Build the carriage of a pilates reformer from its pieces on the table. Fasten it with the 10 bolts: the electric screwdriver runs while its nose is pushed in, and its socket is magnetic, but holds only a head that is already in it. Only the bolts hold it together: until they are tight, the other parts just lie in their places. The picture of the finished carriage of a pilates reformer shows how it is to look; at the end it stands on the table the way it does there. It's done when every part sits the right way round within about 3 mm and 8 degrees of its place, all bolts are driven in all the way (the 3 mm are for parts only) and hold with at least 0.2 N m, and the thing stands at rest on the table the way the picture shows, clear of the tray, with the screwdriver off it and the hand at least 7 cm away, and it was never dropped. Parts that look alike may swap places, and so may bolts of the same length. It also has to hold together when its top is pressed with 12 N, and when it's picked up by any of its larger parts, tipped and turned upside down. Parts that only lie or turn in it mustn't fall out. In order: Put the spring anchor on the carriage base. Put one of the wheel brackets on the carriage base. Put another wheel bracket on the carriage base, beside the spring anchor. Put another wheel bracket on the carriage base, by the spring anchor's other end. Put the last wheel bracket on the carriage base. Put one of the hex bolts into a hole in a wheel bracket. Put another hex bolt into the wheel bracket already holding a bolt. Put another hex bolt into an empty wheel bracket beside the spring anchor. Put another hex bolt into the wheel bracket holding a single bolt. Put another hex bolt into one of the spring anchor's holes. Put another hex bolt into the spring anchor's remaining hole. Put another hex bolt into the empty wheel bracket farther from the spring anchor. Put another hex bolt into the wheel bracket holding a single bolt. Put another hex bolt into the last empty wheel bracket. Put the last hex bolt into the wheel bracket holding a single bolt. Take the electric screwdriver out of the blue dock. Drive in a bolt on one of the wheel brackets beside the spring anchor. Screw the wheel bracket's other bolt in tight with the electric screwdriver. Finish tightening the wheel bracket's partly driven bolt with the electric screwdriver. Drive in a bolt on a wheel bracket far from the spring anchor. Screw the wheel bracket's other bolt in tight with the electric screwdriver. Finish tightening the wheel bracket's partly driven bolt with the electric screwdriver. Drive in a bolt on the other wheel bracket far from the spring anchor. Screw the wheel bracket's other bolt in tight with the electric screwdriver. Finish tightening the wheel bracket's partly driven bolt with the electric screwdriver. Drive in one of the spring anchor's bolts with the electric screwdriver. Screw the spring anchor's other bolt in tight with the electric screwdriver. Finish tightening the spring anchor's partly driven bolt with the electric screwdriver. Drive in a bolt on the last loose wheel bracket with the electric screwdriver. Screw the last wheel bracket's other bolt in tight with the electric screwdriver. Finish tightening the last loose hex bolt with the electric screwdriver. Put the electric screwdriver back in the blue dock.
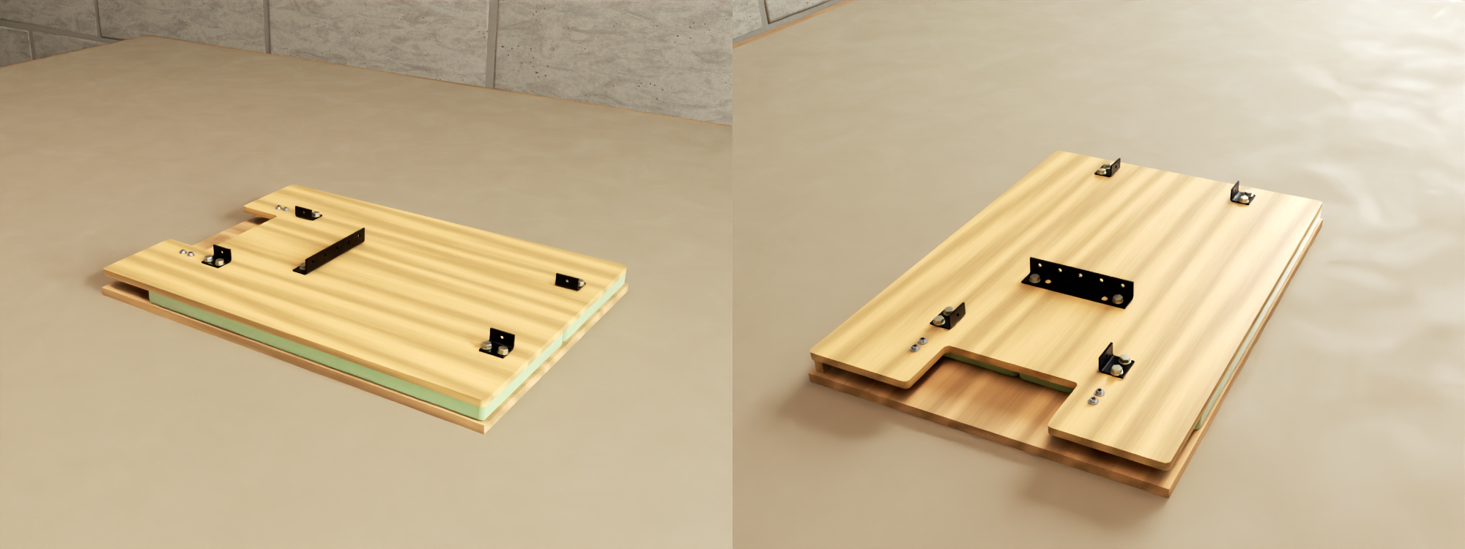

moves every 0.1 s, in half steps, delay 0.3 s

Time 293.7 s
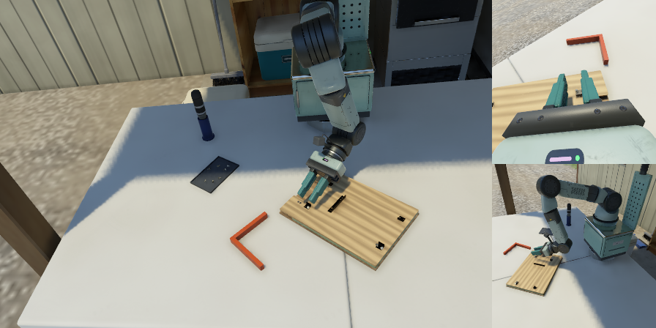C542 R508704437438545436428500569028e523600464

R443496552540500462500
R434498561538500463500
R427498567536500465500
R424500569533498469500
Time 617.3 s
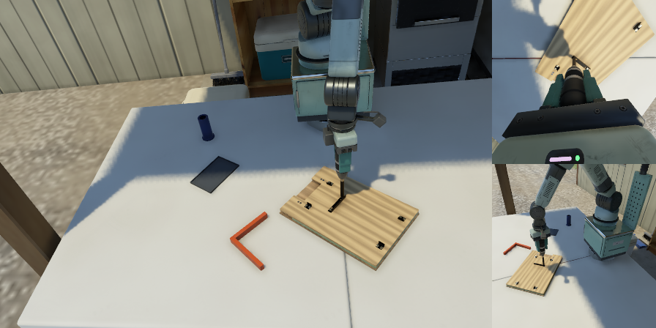C542 R536685443500600500507500400036e547559489

R501498492
hold
R496500499
R495502505
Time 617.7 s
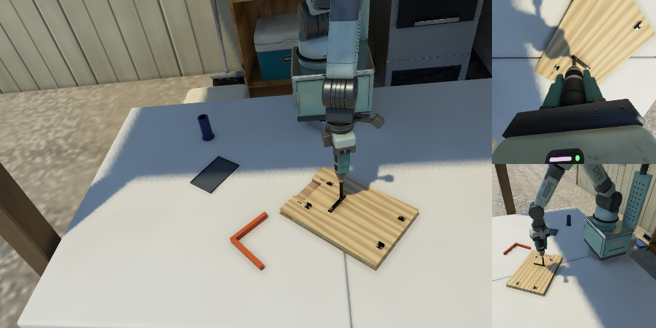C542 R535685443501600501507501400036e547560488

R501502506
R505502507
hold
R502500500
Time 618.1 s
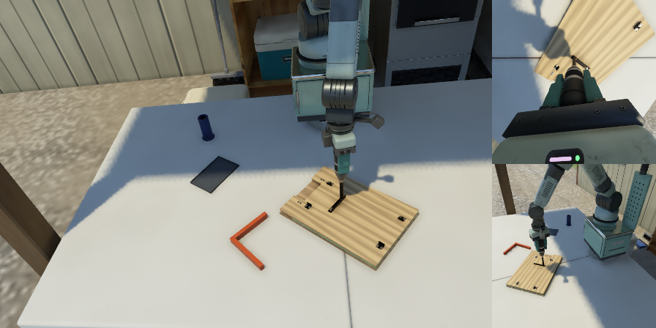C542 R535685443502600500507500400036e546560488

R502498500
R504496501
R506496501
hold
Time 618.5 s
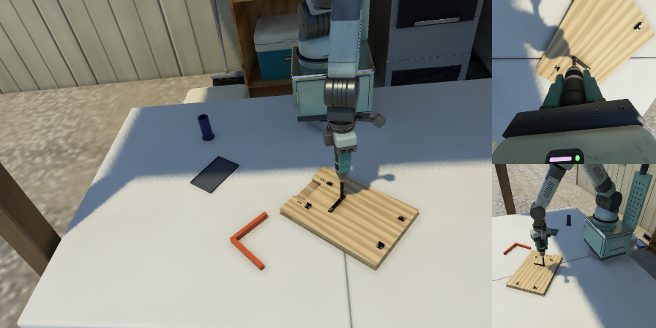C542 R536685444500600500507500400036e547560489

R500500500
R496500497
hold
hold
